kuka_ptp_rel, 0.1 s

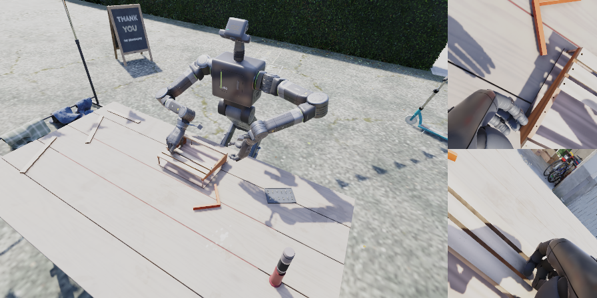R joints 56 29 -68 106 22 -87 62, 510 -90 74, 6 -9 -99, 100 3 5, 18, tips 18 24 107, 18 69 108, 6 44 74, -10 40 66, -21 39 60. L joints 107 66 -119 111 111 -53 102, 407 198 151, -20 -86 -47, -34 -39 85, 44, tips 15 -17 124, 21 -76 125, 4 -76 125, -13 -77 121, -28 -79 109. Torso joints 275. Base. Camera 1248 607 948, -67 -36 -65, -51 86 5

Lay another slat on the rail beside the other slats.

R: PTP_REL {A1 0.00, A2 0.12, A3 0.06, A4 -0.03, A5 0.06, A6 0.10, A7 -0.10}
R: GRIP(15.0)
L: PTP_REL {A1 -0.01, A2 0.03, A3 0.00, A4 -0.02, A5 0.02, A6 0.00, A7 -0.06}
L: GRIP(43.8)
